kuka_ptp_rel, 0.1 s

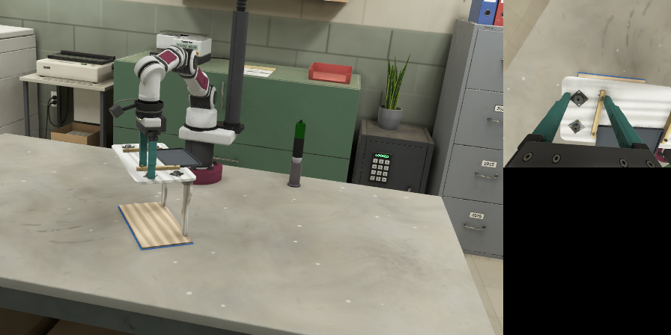R joints -1 55 40 -32 104 -158, 543 14 205, 0 0 -100, -80 -60 0, 65. Camera 1778 473 669, -94 -15 -32, -19 98 9

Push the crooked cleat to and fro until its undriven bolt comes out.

GRIP(55.2)
